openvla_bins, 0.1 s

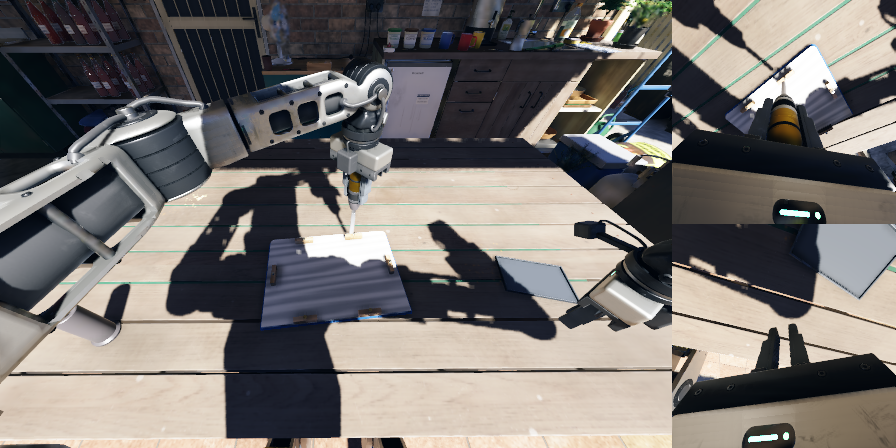R 403 157 379, 0 68 73, 87 -36 33, 14. L 42 -65 487, -1 68 73, 71 52 -47, 32. Base. Head 1 47. Camera 476, 0 -68 -73

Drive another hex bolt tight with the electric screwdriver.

128 128 128 128 128 128 33 130 128 129 128 128 128 47 128 128 128 128 128
